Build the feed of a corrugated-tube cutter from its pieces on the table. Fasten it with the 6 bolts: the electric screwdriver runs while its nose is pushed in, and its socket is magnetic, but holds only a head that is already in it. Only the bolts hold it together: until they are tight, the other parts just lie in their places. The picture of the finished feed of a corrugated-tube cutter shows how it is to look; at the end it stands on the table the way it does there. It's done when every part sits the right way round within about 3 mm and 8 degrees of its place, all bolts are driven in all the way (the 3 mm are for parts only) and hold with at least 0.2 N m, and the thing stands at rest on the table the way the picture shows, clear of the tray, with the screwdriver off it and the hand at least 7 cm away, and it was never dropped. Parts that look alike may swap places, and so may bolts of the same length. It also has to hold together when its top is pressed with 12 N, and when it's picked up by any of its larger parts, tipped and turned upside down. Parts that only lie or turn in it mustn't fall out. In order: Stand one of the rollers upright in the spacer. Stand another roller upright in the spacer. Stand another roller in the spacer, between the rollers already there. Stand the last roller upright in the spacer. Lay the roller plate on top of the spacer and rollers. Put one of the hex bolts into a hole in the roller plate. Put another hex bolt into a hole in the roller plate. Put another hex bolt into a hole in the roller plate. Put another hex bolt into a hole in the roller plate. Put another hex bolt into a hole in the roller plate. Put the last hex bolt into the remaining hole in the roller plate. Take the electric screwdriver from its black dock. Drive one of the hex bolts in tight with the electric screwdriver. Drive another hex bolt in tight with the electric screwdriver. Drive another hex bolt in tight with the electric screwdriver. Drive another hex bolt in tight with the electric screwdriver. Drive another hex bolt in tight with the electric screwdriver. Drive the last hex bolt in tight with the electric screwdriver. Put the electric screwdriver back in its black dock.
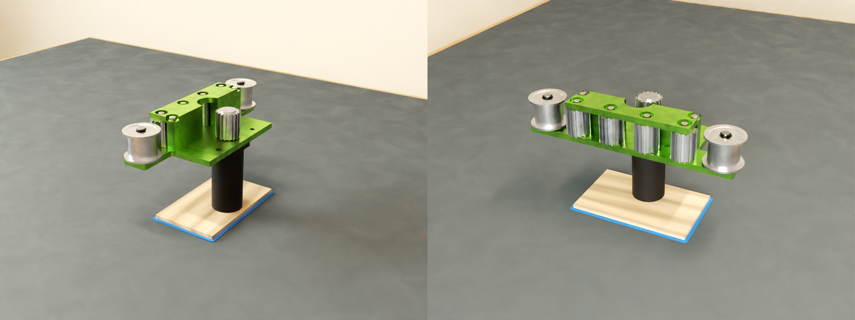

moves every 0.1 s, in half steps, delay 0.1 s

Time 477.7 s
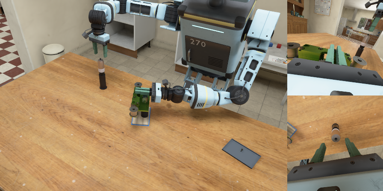C538 R443659546499600500416499554059e468609619 L493677487400493505505500600008e625680484

hold
hold
hold
hold
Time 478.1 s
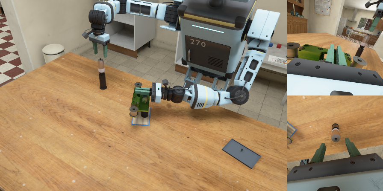C538 R443659546499600500416499554059e468609619 L493677487400493505505500600008e625680484

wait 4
L500504500500500500515
L501502498500500500505
hold
hold
hold
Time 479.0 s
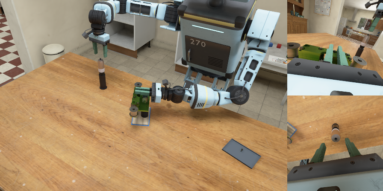C538 R443659546499600500416499554059e468609619 L493677487400493505505500600013e625680484

hold
hold
hold
hold
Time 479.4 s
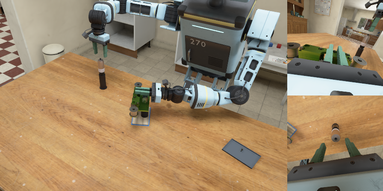C538 R443659546499600500416499554059e468609619 L493677487400493505505500600013e625680484

hold
hold
hold
hold
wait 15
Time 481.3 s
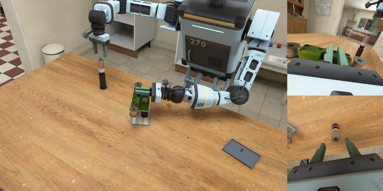C538 R443659546499600500416499554059e468609619 L493677487400493505505500600013e625680484

hold
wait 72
L501498498
L501496498499500497500
L500490496497500498500
